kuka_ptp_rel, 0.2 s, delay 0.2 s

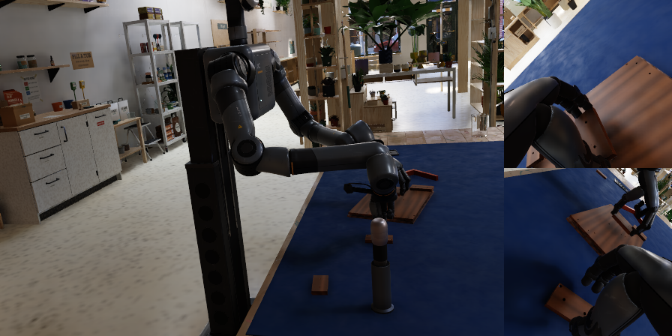R joints 14 38 -15 84 77 -82 -80, 502 -281 41, 0 0 -100, 1 100 0, 45, tips 17 16 124, 26 78 124, 6 78 125, -13 40 67. L joints 19 21 -53 96 1 -63 48, 530 11 58, 0 0 -100, -97 26 0, 68, tips 17 -5 124, 28 -90 125, 6 -90 125, -14 -43 56. Torso joints 728. Base. Camera 549 -1536 576, -30 92 -25, 95 28 -11

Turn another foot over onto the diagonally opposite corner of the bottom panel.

R: PTP_REL {A1 0.10, A2 -0.04, A3 -0.04, A4 -0.14, A5 -0.01, A6 0.00, A7 -0.03}
L: PTP_REL {A1 -1.65, A2 -2.86, A3 -3.05, A4 1.14, A5 -4.33, A6 -2.79, A7 2.47}
L: GRIP(53.8)
